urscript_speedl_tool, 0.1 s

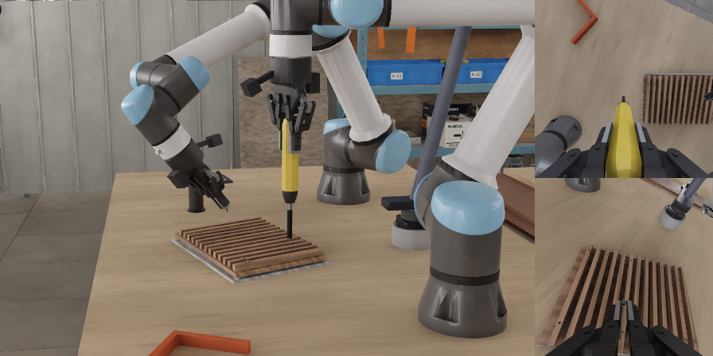R -108 417 1588, 56 79 23, 60 -20 -77, 6. L 40 242 1352, -1 100 1, -50 -1 87, 29. Camera 539, 0 23 97, 100 0 0

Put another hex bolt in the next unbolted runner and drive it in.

speedl(in_tool([-0.127, 0.201, -0.011, 0.11, 0.33, 0.47]), a=5) # right
rq_move(238) # right
speedl(in_tool([0.000, 0.000, 0.000, 0.00, 0.00, 0.00]), a=5) # left
rq_move(197) # left
